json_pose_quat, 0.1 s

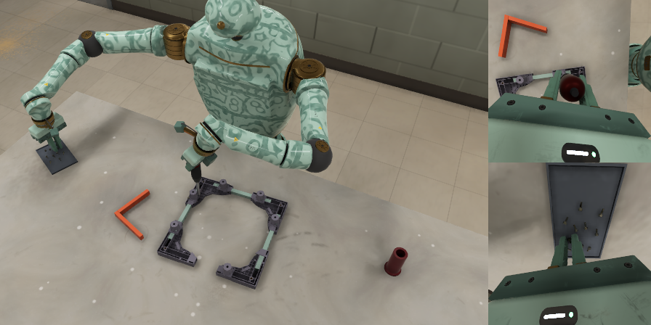R 532 -542 15, 0 0 -100, 98 -18 0, 9. L 499 33 174, -11 -42 -90, -97 25 0, 32. Base. Camera 1201 548 1134, -60 -30 -74, -44 90 0
{"right": {"position": [0.532, -0.542, 0.015], "rotation": [0.001, 0.768, 0.641, 0.001], "gripper": 0.009}, "left": {"position": [0.499, 0.033, 0.174], "rotation": [0.175, 0.595, -0.772, 0.138], "gripper": 0.032}, "base": [0.000, 0.000, 0.000]}

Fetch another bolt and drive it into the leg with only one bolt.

{"right": {"position": [0.532, -0.543, 0.014], "rotation": [0.001, 0.768, 0.641, 0.002], "gripper": 0.010}, "left": {"position": [0.499, 0.032, 0.171], "rotation": [0.176, 0.595, -0.772, 0.137], "gripper": 0.022}}
